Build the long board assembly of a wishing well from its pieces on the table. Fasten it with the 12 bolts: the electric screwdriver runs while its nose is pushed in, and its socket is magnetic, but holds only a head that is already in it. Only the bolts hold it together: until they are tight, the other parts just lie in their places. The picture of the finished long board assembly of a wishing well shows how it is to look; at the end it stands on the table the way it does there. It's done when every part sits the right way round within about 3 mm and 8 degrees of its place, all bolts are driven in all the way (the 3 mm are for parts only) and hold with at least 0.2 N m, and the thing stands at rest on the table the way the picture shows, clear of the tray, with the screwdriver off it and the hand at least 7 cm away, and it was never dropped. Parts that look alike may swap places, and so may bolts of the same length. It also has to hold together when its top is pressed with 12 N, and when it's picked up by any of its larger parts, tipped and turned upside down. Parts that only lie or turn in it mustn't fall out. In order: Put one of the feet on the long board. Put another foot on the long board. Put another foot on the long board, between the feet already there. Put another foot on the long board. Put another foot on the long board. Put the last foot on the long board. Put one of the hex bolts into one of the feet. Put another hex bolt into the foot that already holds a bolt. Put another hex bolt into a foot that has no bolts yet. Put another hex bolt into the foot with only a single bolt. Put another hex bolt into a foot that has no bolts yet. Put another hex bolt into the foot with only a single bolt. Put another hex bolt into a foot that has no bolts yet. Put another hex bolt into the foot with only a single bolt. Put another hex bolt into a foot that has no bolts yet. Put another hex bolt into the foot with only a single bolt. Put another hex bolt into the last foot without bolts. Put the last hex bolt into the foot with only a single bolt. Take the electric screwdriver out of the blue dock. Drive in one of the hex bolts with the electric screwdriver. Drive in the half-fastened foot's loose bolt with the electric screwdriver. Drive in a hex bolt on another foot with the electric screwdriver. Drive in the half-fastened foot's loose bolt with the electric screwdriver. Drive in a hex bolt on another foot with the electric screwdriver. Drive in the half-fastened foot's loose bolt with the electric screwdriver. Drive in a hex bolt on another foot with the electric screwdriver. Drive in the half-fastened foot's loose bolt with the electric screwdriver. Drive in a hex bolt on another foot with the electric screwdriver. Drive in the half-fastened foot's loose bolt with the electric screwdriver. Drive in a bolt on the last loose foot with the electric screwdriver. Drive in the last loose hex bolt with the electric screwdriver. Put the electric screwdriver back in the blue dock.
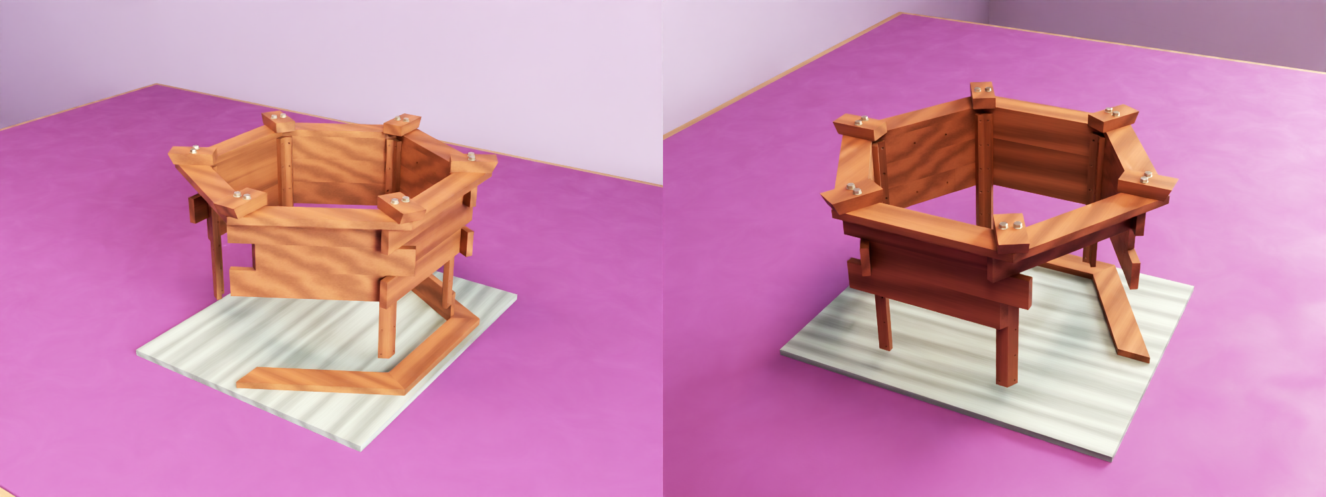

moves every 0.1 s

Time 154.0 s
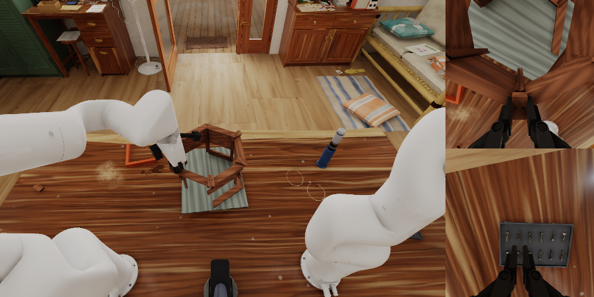C550 R669686340519598497486499401008e590561302 L457653357501600500560499420021e402561271

L501503500
L500502500
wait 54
L500502500500500500514
L500502500500500500512
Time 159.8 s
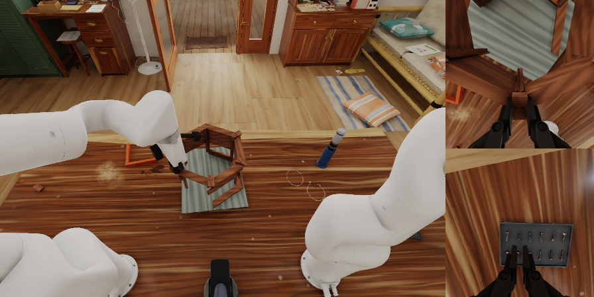C550 R669686340519598497486499401008e590561302 L457653357501600500560499420021e402561271

hold
hold
hold
L500498499
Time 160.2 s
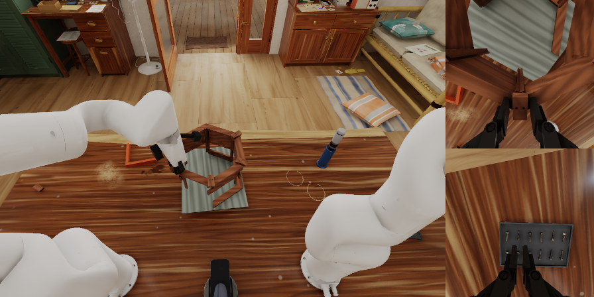C550 R669686340519598497486499401008e590561302 L457653357501600500560499420033e402561272

L500494499
L493484500500502500500
L483477502500505500500
L467480502500507500500
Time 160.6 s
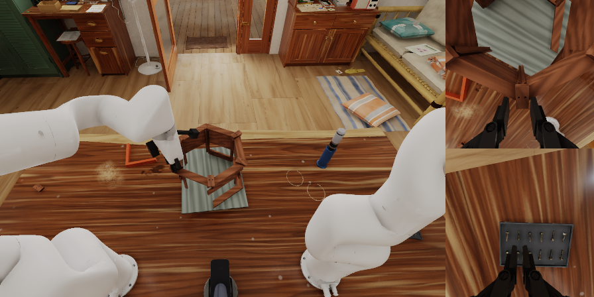C550 R669686340519598497486499401008e590561302 L454648357501600500557500418033e400561269

L453489500500510500500
L444498500500511500500
L443502501500511500503
L444505502499511501500
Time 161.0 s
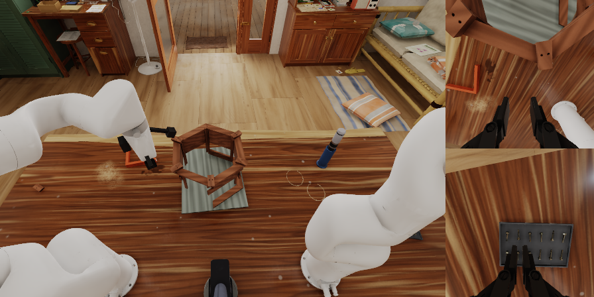C550 R669686340519598497486499401008e590561302 L434645357501600500545500411033e393565260

L444506503500511501500
L446508502500511501500e491507490
L445509503500510500500
L445509502500510500500
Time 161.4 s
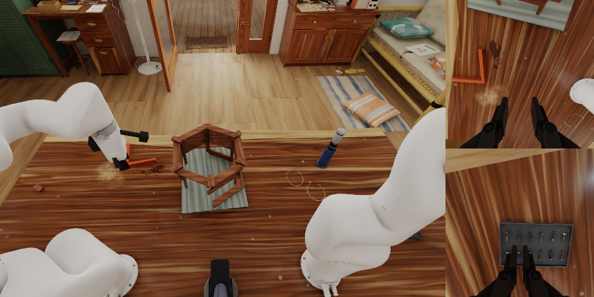C550 R669686340519598497486499401008e590561302 L411648358501600500530499405036e389568255

L445510501500511501500
L445511501500511501500
L446512502500511501500
L446512502500511501500
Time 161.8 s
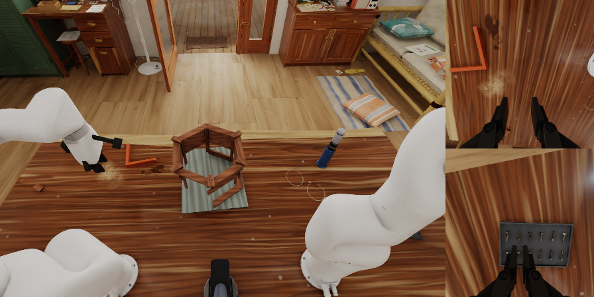C550 R669686340519598496486499401008e590561302 L389653359501600499515499401036e389569254

L446513502500511501500e496498508
L446514501500510501500
L445515502501510501500
L446515503501511501500
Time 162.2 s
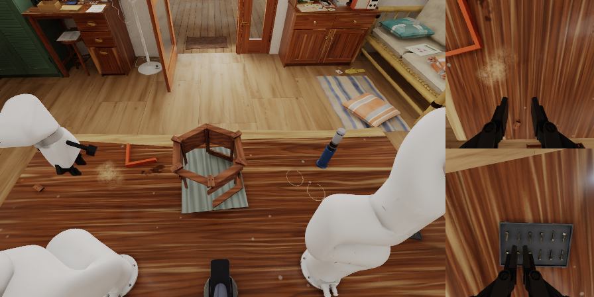C550 R669686340519598496486499401008e590561302 L366659359501600499500499400036e387568259

L445516503500511500500
L446516503500511501500e490497525
L446517503501511501500
L446517503501511501500
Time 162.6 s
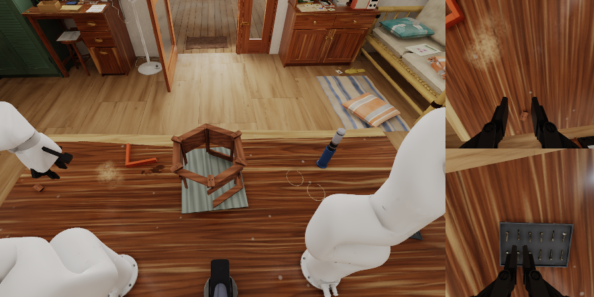C550 R669686340519598496486499401008e590561302 L344666360501600499484499401036e383567269

L447517503501511501500
L449518502501510501500
L448520501501510501500
L452523502500511501500
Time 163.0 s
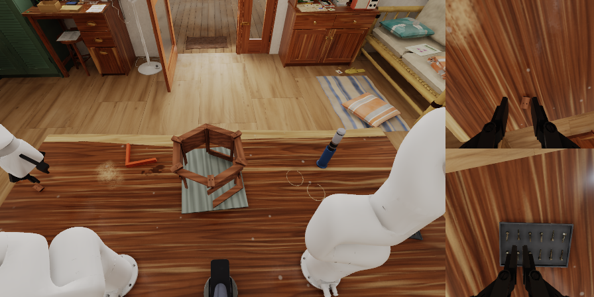C550 R669686340519598496486499401008e590561302 L323673360501600500469500405036e371573273

L454527502500511501500
L465530502500509501500
L476531502500506501500
L491523503500504501500
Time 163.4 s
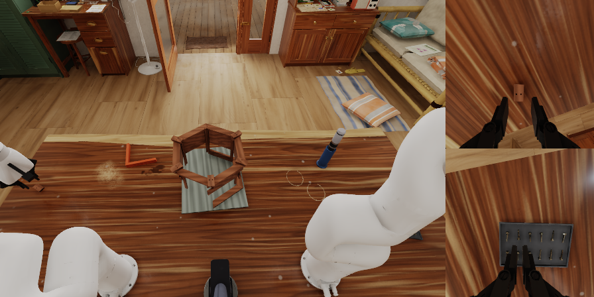C550 R669686340519598496486499401008e590561302 L308685360501600499457499410036e358584276

L497513503
L499504503501500501500
hold
hold
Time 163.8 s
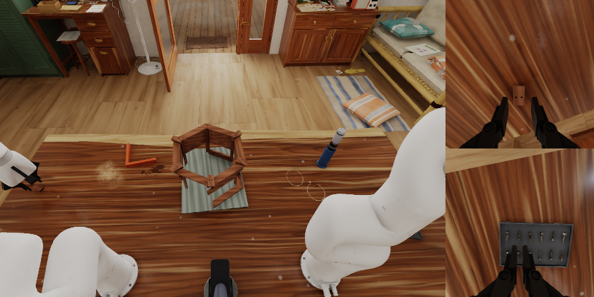C550 R669686340519598496486499401008e590561302 L307689361500600499456499410036e356586276

hold
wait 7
L500502500
L500504501
L499510501
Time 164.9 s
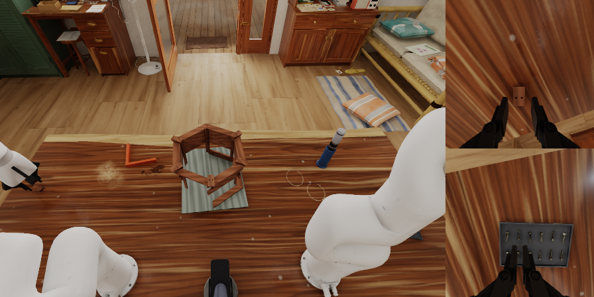C550 R669686340519598497486499401008e590561302 L307689361500600499456499410036e356586276

L498513501
L499516500
L500513501
L501510501
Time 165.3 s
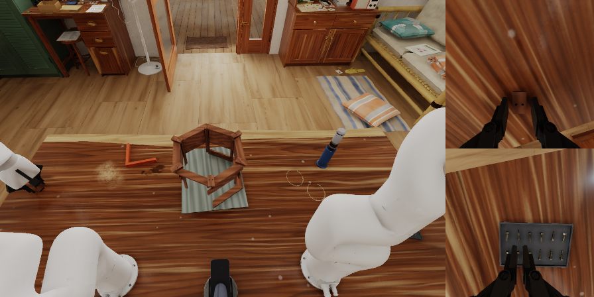C550 R669686340519598496486499401008e590561302 L306695361500600499456499410036e354589277

L500507500
hold
hold
hold
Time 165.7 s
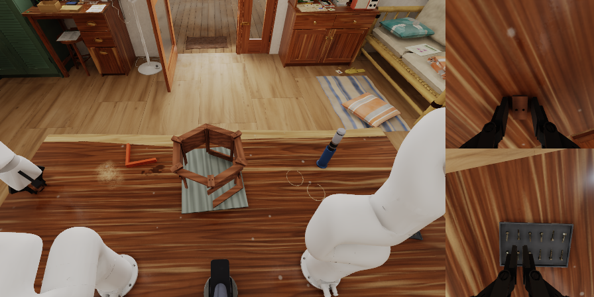C550 R669686340519598496486499401008e590561302 L306697362500600499456499410036e353590278

L499500500500500500464
hold
L500500500
hold
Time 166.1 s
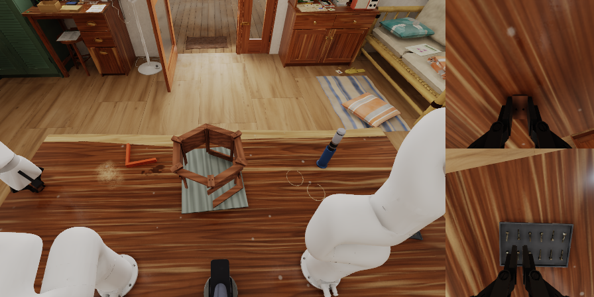C550 R669686340519598497486499401008e590561302 L306696362500600499456499410021e353590278

hold
hold
hold
hold
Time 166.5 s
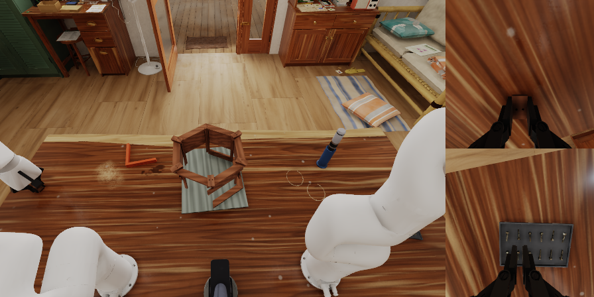C550 R669686340519598497486499401008e590561302 L306697362500600499456499410021e353590278

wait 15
L500496500
L500492500
L501481499500499500500
L504471499500496499500e513484498
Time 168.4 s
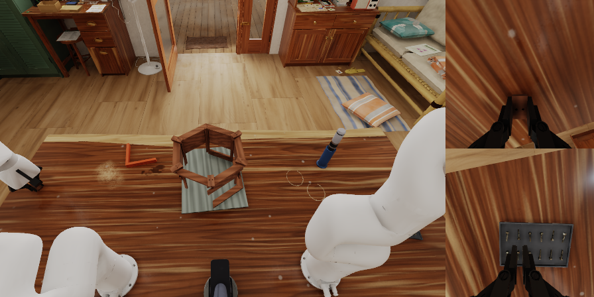C550 R669686340519598497486499401008e590561302 L307693361500600499456499410021e354589277

L512460498500491500500
L525456496500486500500
L537461495500484499500
L543467495500483499500
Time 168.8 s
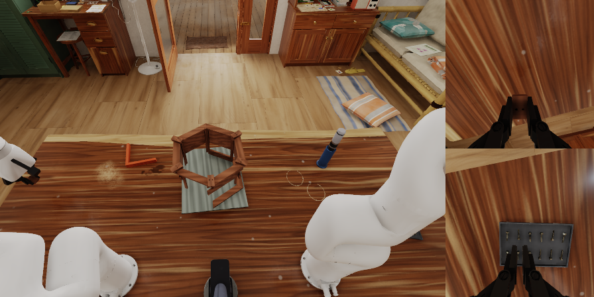C550 R669686340519598497486499401008e590561302 L315677360499600500472500404021e366577274

L550472495499482499500e546468497
L552475495499482499500
L555477496500482499500
L556480497500482498500
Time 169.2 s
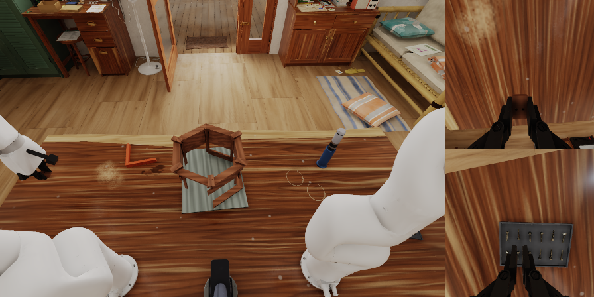C550 R669686340519598497486499401008e590561302 L336665358499600500497500400021e386565272

L557481498499482498500e518498474
L555481499499482499500
L555481501500482499500
L554483502500482499500
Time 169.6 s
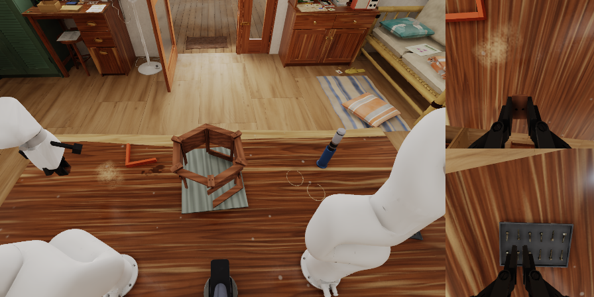C550 R669686340519598497486499401008e590561302 L359658358500600500522500403021e392565261

L554484504500482499500
L557485507500483499500
L557485510500483499500
L555487512499483499500
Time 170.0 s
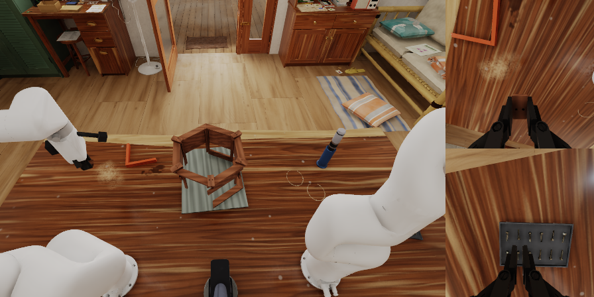C550 R669686340519598497486499401008e590561302 L381652361500600500546500411021e395566257

L556487514500482499500
L556489515500482500500
L557489517500482500500e506494516
L555491517500483499500
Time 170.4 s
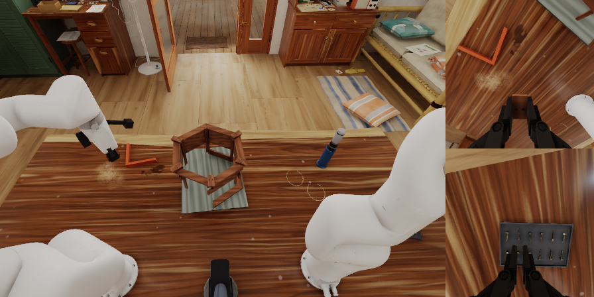C550 R669686340519598496486499401008e590561302 L404647367500600499567499426021e398563263

L552491519500483499500
L553491520500482500500
L552492522500482500500
L551493523501483499500
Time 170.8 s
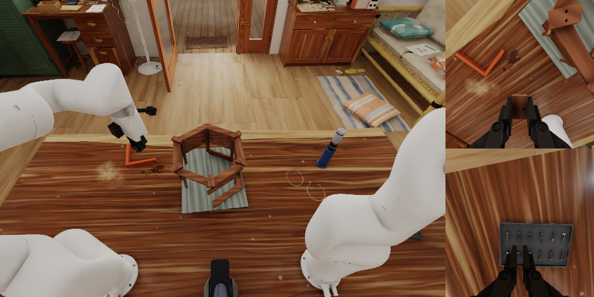C550 R669686340519598496486499401008e590561302 L426644375500600499584499445021e404560273

L550494525500483499500
L551494527500483500500
L550496528500482500500
L549497529501482500500
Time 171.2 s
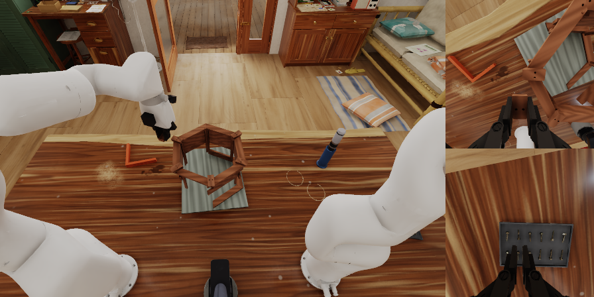C550 R669686340519598496486499401008e590561302 L446642386501600499595499468021e413559287

L548498531501483499500
L548500533500483500500
L545503534500482500500
L546507533501483500500
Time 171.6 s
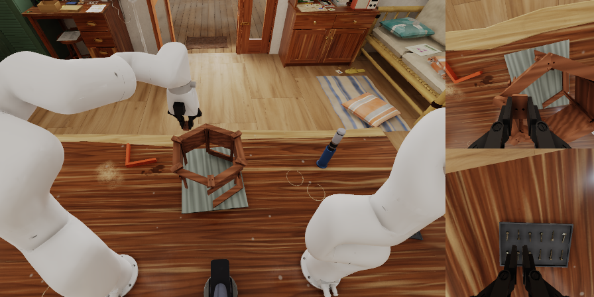C550 R669686340519598496486499401008e590561302 L466642399501600499600499492021e424563302

L540513530501484499500
L532519525501486499500
L518518516501491500500
L508513507
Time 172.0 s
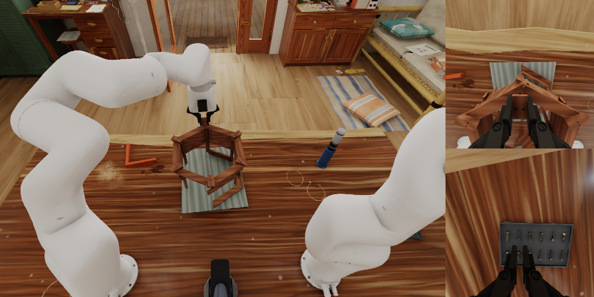C550 R669686340519598496486499401008e590561302 L479648409501600500599499512021e434569314

hold
hold
L499501500
hold
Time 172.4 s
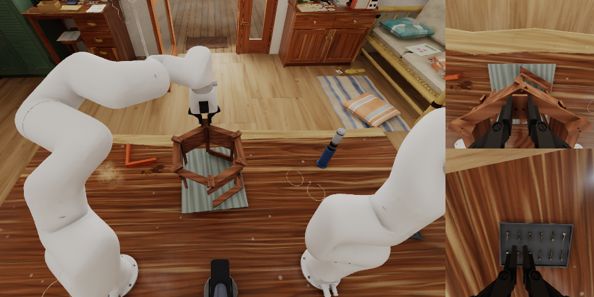C550 R669686340519598497486499401008e590561302 L480649410501600501599499512021e434569314

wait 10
L500501500
L500502500
L500504500
L501504500
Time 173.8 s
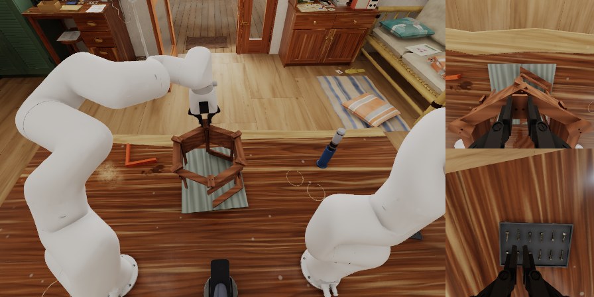C550 R669686340519598497486499401008e590561302 L480650410501600501599499512021e434569315

L501505501
L501504501
L500505500
L499504500
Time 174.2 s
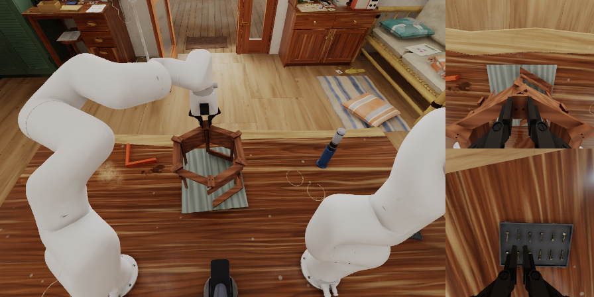C550 R669686340519598497486499401008e590561302 L480652410501600501599499512021e434570315

L499504500
L500503500
L499503500
L500500500
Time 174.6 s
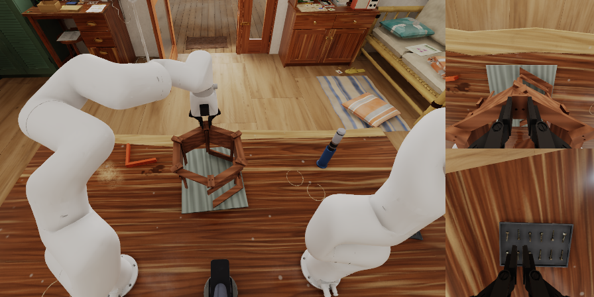C550 R669686340519598497486499401008e590561302 L480653410501600501599499512021e434570315

hold
hold
hold
hold
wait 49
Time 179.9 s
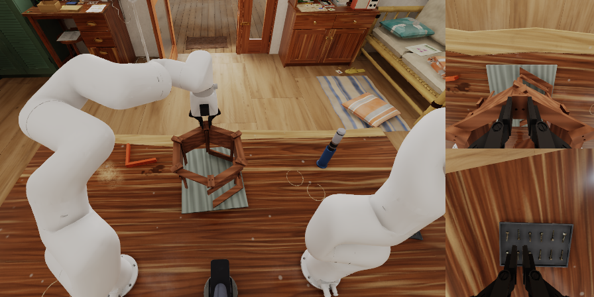C550 R669686340519598497486499401008e590561302 L480653410501600501599499512021e434570315

hold
hold
hold
hold
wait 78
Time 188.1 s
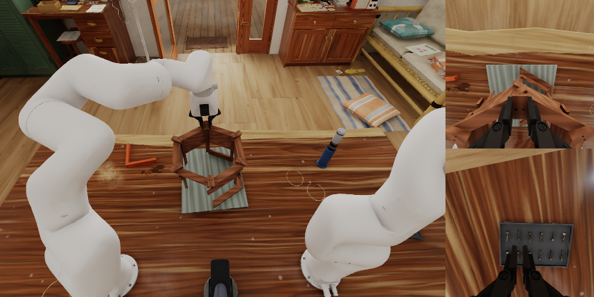C550 R669686340519598497486499401008e590561302 L480653410501600501599499512021e434570315

hold
hold
hold
hold
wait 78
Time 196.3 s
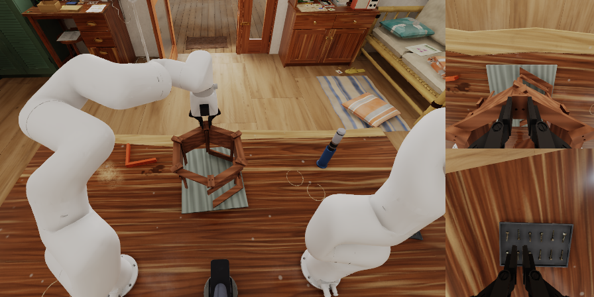C550 R669686340519598497486499401008e590561302 L480653410501600501599499512021e434570315

hold
hold
hold
hold
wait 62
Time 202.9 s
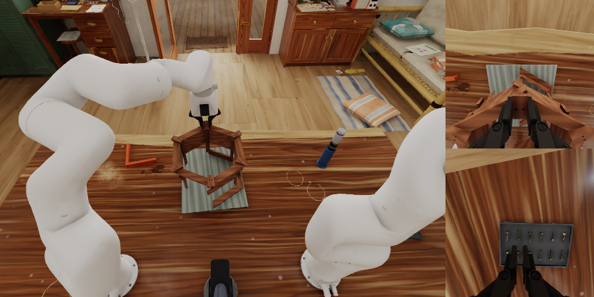C550 R669686340519598497486499401008e590561302 L480653410501600501599499512021e434570315

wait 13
L499500500
R502501500
R505503499500499500500
R509506499500498500500
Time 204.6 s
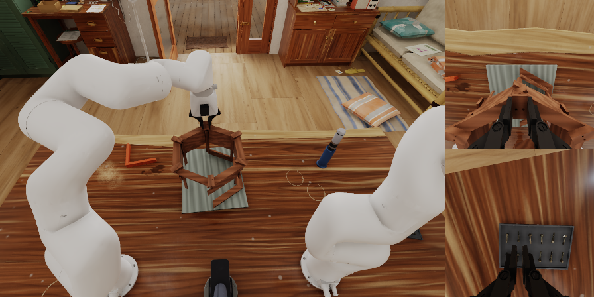C550 R670687340519598497487499401008e591561304 L480653410501600501599499512021e434570315

R513508499500497500500
R516513500500497500500
R516517499500497500500
R511516499500497500500
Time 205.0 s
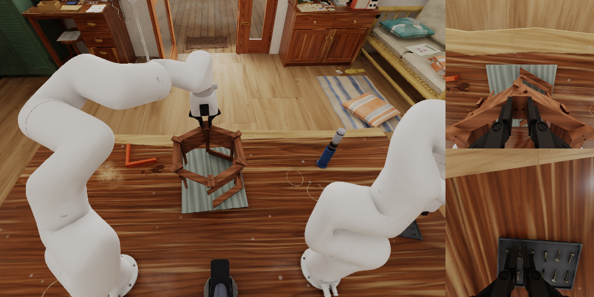C550 R676693339519598497491499400008e594564313 L480653410501600501599499512021e434570315

R505511499
R501507500
R499505499
hold
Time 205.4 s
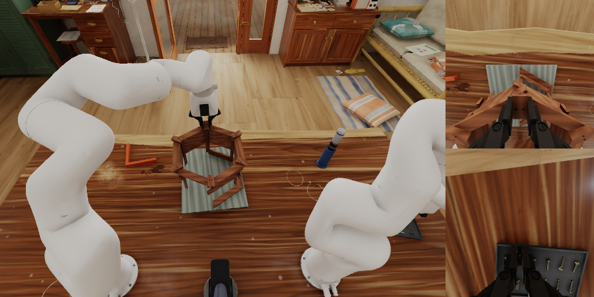C550 R677695339519598498492499400008e597566316 L480653410501600501599499512021e434570315

hold
R500503499500500500495
hold
hold
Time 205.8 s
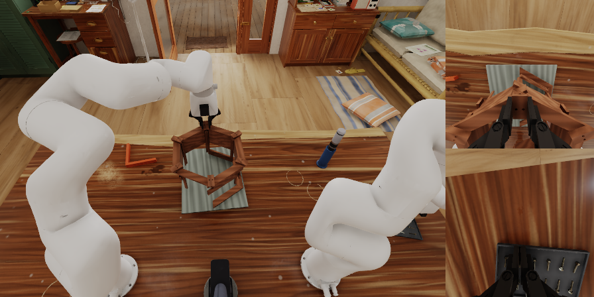C550 R677695340519598498492500400002e597566316 L480653410501600501599499512021e434570315

hold
hold
hold
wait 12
L499500500500500500515
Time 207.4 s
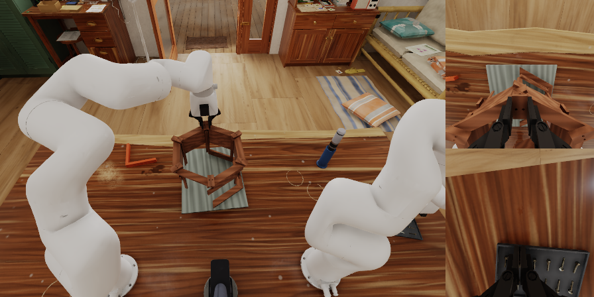C550 R677695340519598498492500400002e597566316 L480653410501600501599499512021e434570315

L499500500500500500512
hold
hold
hold
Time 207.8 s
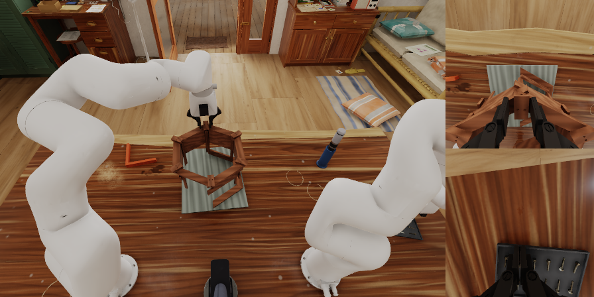C550 R677695340519598498492500400002e597566316 L479653410501600501599499512033e434570315

hold
R499500498 L501500500
R499496498
R497486500499500501500 L501498500
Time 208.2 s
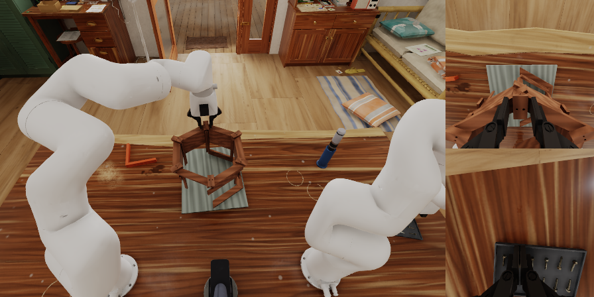C550 R677694339519598498492499400002e597566315 L480653410501600501599499512033e434570315

R494472505499498504500 L500494500
R483464508498497509500 L502485498500502500500
R468465509496496514500 L504473494500506500500
R456468511495494517500 L512465486500512500500
